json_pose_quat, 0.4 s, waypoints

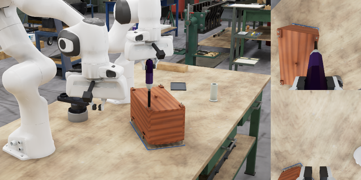R 440 -460 299, 0 0 -100, -96 -29 0, 11. L 456 -113 357, 0 0 -100, -60 -80 0, 28. Camera 1131 -1455 757, -46 83 -32, 88 48 -1
{"right": {"position": [0.440, -0.460, 0.299], "rotation": [0.001, -0.804, 0.594, 0.000], "gripper": 0.011}, "left": {"position": [0.456, -0.113, 0.357], "rotation": [0.001, -0.949, 0.314, -0.001], "gripper": 0.028}}

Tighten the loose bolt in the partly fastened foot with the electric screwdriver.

{"left": {"position": [0.457, -0.113, 0.353], "rotation": [0.000, -0.949, 0.314, -0.001], "gripper": 0.018}}
